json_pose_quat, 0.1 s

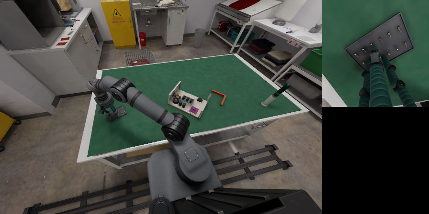R 538 412 22, -1 1 -100, 51 -86 -1, 34. Base. Camera 12 152 729, 58 -13 -80, -22 -98 0
{"arm": {"position": [0.538, 0.412, 0.022], "rotation": [0.004, -0.965, -0.264, 0.003], "gripper": 0.034}, "base": [0.000, 0.000, 0.000]}

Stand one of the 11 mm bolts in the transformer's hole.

{"arm": {"position": [0.539, 0.407, 0.022], "rotation": [0.004, -0.964, -0.264, 0.003]}}
